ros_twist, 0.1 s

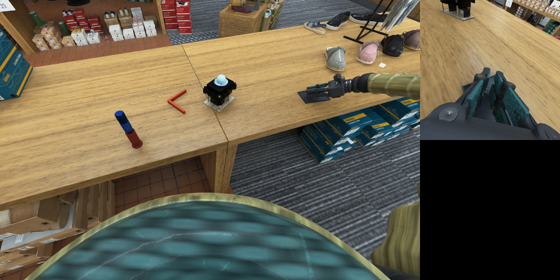R 923 -503 41, 35 77 -53, 91 -41 -1, 12. Base. Camera 124 2 655, 59 3 -81, 6 -100 0

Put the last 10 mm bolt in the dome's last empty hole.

twist: {linear: {x: -0.001, y: -0.002, z: -0.026}, angular: {x: 0.05, y: -0.05, z: 0.00}}
gripper: {position: 0.012}
cmd_vel: {linear: {x: 0.000, y: 0.000}, angular: {z: 0.00}}
